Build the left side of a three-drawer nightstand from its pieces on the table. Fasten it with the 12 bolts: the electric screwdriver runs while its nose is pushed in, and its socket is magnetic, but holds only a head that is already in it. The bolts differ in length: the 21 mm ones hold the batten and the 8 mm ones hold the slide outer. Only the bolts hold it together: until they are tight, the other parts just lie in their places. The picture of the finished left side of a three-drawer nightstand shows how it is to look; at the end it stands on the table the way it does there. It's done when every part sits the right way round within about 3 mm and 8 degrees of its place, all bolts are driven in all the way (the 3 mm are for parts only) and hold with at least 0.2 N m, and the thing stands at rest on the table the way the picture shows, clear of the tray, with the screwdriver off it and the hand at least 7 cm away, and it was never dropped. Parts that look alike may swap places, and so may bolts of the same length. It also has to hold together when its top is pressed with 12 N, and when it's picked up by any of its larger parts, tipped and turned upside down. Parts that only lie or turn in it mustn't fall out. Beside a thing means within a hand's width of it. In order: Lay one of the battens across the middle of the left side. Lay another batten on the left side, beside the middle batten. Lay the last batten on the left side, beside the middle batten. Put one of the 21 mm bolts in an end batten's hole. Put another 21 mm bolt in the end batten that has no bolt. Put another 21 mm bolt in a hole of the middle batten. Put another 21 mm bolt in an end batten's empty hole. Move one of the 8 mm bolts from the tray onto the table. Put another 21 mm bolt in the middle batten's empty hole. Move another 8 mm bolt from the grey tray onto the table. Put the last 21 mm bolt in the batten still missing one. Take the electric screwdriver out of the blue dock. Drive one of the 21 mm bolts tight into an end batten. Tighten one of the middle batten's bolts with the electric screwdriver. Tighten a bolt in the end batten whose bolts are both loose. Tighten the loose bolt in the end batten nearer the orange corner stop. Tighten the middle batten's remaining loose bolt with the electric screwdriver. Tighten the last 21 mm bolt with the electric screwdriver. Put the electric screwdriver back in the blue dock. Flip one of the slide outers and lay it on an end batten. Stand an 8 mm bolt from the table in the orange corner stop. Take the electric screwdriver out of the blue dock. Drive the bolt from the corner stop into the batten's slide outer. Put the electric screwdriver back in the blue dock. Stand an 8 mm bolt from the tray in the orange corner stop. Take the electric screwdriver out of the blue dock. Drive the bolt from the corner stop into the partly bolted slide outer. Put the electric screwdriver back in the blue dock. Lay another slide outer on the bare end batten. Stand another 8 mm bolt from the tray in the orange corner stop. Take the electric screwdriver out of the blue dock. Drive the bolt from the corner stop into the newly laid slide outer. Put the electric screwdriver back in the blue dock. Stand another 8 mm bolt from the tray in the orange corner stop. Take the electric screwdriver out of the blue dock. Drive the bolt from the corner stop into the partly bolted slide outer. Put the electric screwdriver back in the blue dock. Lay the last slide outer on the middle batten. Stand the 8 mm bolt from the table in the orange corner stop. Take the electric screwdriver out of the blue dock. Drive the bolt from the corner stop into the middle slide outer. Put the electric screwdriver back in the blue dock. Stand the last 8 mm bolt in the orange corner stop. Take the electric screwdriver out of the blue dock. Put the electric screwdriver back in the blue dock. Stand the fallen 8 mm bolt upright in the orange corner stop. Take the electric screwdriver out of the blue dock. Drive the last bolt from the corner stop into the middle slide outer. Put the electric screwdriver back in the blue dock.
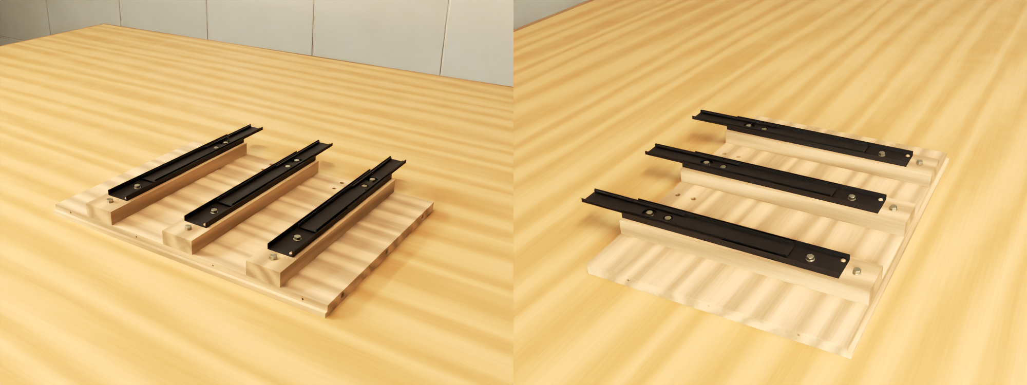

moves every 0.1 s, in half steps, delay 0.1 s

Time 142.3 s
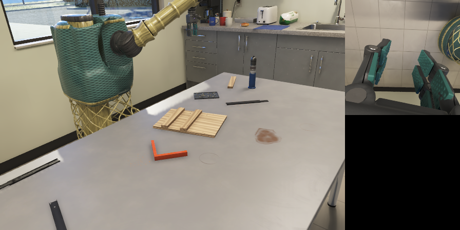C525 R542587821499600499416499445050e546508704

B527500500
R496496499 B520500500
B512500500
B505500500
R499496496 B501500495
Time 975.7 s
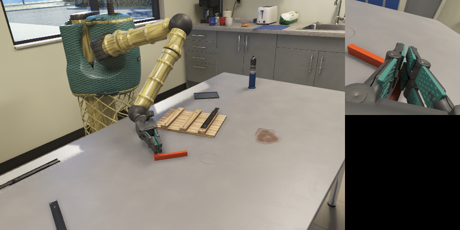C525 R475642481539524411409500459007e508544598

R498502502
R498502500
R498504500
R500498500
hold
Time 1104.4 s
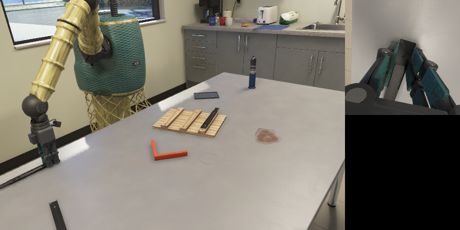C525 R367648481499600500573500431024e411504553

R522466515500472500500
R533464521500464500500
R544466528500454500500
R555470532500446500500
R565474541500442500500
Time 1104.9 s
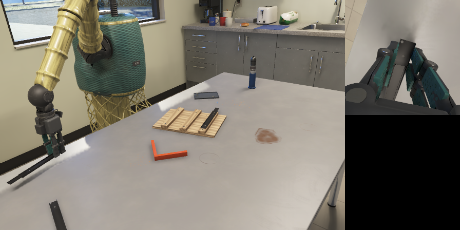C525 R376639487500600499592500461024e409491562

R573478546500440500500e506458544
R578478547500438500500
R582478549500438500500
R584484550500438500500
R586490550502436500500
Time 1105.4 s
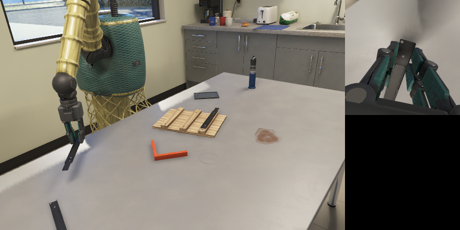C525 R395633498500600499599500513024e410482572

R588490548502438500500
R590492550500438500500
R590492552500438500500
R588494552500438498500e510484525
R584496550500438498500
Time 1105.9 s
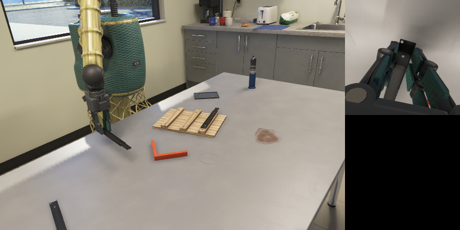C525 R421631513500600500569500572024e414475583

R582498549502438500500
R582500547502438500500
R584502547500438498500
R584502547500436498500
R584500547502436498500
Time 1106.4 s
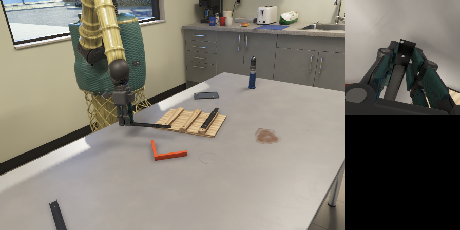C525 R444631526500600500515500599024e417473586

R584502547502438500500
R582506547500438500500
R580504547500438498500
R577502545502438498500e514508498
R573506544502438498500
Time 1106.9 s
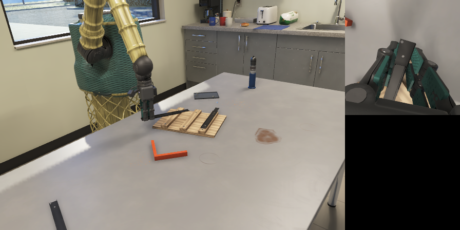C525 R467632539499600500456499590024e422475587

R567510541500440498500
R556512536500446498500
R545512530502452498500
R536512523502460500500
R525512517500470500500
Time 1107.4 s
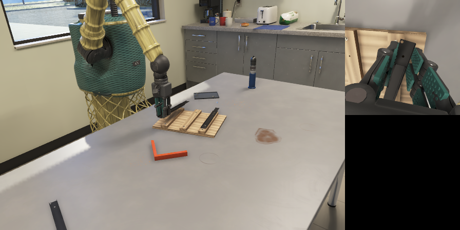C525 R483635549499600500417499555024e426479584

R516508512500480498500
R509502507502488498500
hold
R502500500500498500500
hold
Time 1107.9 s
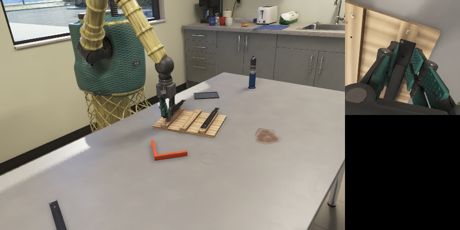C525 R486637551500600501410499543024e426480583

hold
hold
hold
hold
hold
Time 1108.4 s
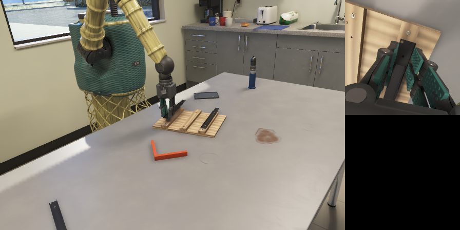C525 R486637551500600500409499542024e427480583

hold
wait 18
R500502502
R500504502
R498506502
R498508502
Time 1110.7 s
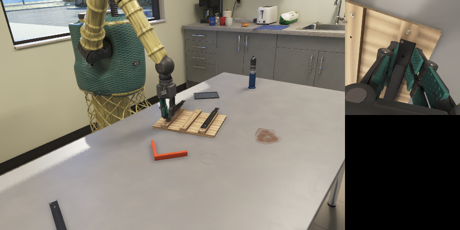C525 R486638552499600500409499543024e427480583

R500510502
R500510500
R500508500
R500506502
R502506502
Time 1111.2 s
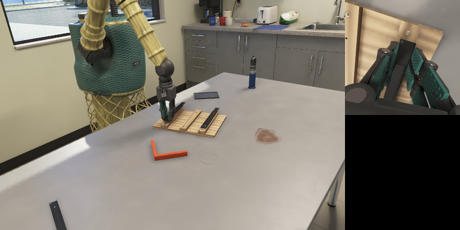C525 R486641552500600500410499543024e429482582

R502506502
R500506500
R498506500
R498506502
R498506502
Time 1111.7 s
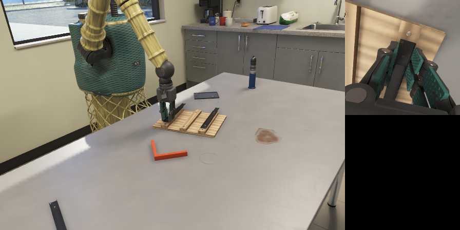C525 R486643552500600501409500543024e429483581

R500508500
R500510500
R500500500500500500500
hold
hold
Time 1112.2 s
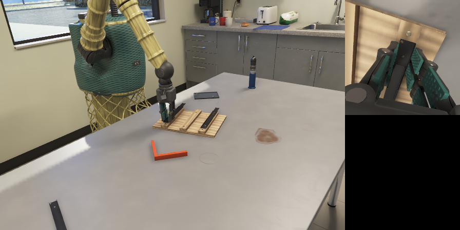C525 R486643552500600501409500543024e429483580

hold
hold
hold
hold
hold
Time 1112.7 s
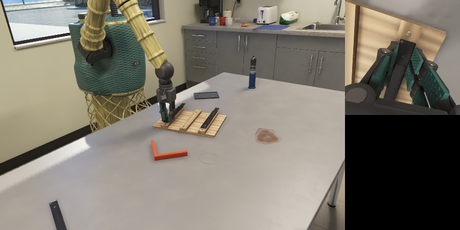C525 R486643552500600501409500543024e429483580

R500500502498500502500
R498502502
R498504502496498501500
R500504502
R502504502498502502500
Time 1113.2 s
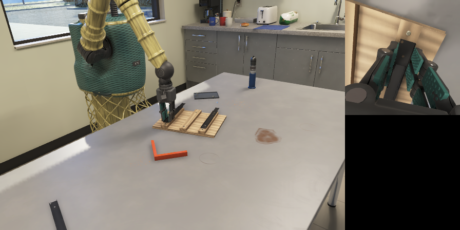C525 R486643552500600500409500542025e429483581

R504504499498504502500
hold
R500504498
R500504498498498500500
hold
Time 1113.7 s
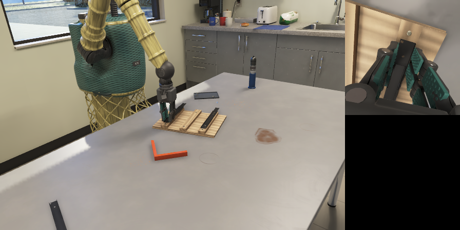C525 R486643552500600500410500543024e431483582

R500504502500498500500
hold
R499500504502500502500
R498502502
hold
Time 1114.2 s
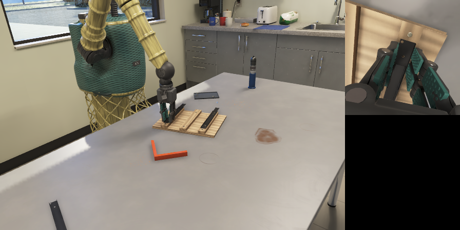C525 R486643552499600500410499543024e431483581

hold
R500500502
hold
hold
hold
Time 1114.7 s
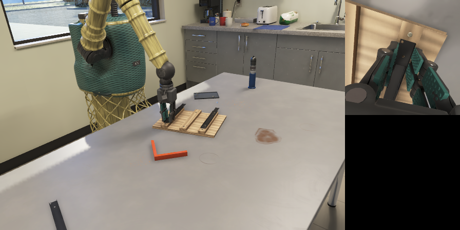C525 R486643552499600500410499543024e431483581

hold
hold
hold
hold
hold
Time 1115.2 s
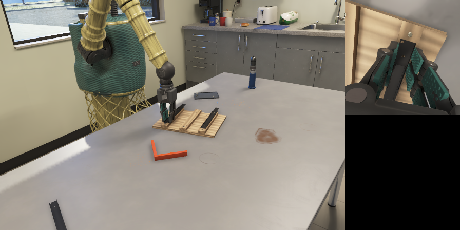C525 R486643552499600500410499543024e431483581

hold
hold
hold
hold
hold
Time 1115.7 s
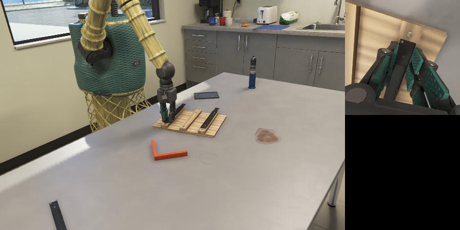C525 R486643552499600500410499543024e431483581

hold
hold
hold
hold
hold
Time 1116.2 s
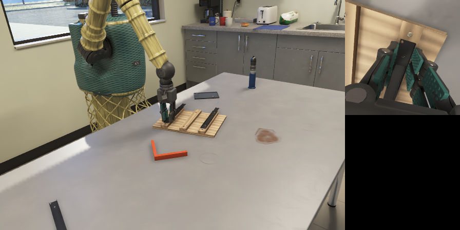C525 R486643552499600500410499543024e431483581

hold
hold
hold
hold
R500502502502500500516
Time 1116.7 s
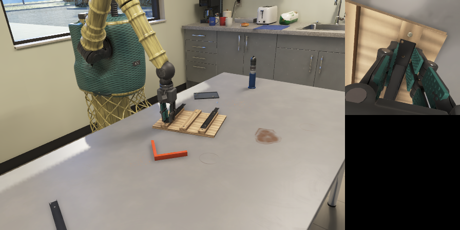C525 R486643552499600500410499543024e431483581

R500500502
hold
R500500500500500498500
hold
R500498500
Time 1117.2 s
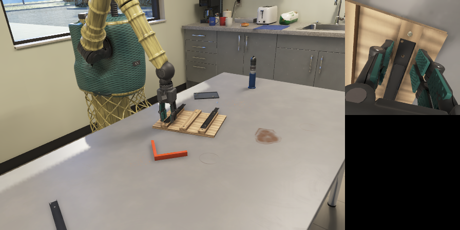C525 R486644552500600501410500543041e430483581

hold
hold
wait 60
R500496502
R500490502500498500500
R505482509500494500500
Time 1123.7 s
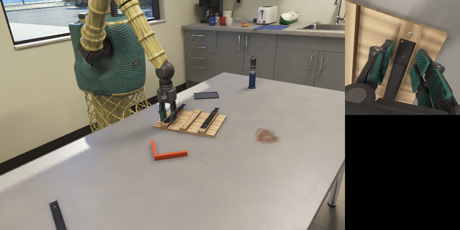C525 R486643552500600501409500542041e429483581

R511476519500490500494
R516472530500484502500
R520470544498478502500
R528472557498472500500
R536476568500468500496
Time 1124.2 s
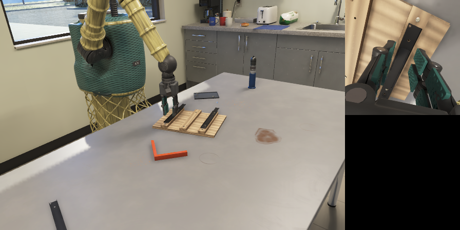C525 R490636560499600500404499528035e429478587

R545480576500466500500
R553486587500464500500
R552492596500462500500e534494538
R549496598500464500497
R548498596500464500500
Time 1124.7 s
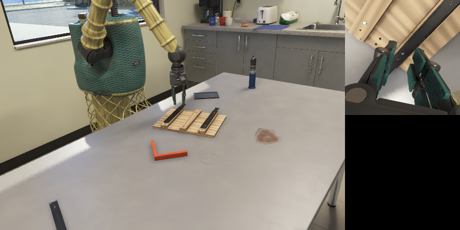C525 R502632581499600499400499498031e434476595

R550500594500464498500
R552502594500464498500
R552504596502464500500
R553508597502466500500
R552512596500466498500e548516540
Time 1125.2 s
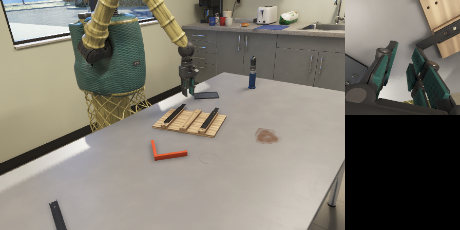C525 R516632607500600498407499464028e445477605

R550516594500464498500
R545522590500462500500
R540528581500462500500
R539528571502466498500
R533526560502472498500
